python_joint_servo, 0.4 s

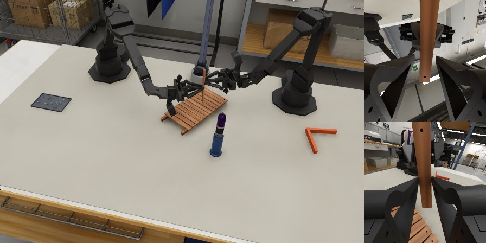R joints 46 31 97 106 70 -146, 296 37 163, -35 94 -1, 91 34 25, 20. L joints 56 3 137 162 51 -4, 279 55 193, 34 -94 -1, 91 33 26, 36. Camera 1261 138 887, -72 -12 -69, -21 98 4
right.servo_j([0.801, 0.548, 1.701, 1.854, 1.222, -2.553])
right.gripper.move(0.020)
left.servo_j([0.981, 0.054, 2.389, 2.831, 0.889, -0.062])
left.gripper.move(0.036)

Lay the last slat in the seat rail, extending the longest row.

right.servo_j([0.800, 0.543, 1.713, 1.841, 1.215, -2.543])
right.gripper.move(0.015)
left.servo_j([0.979, 0.040, 2.404, 2.828, 0.898, -0.062])
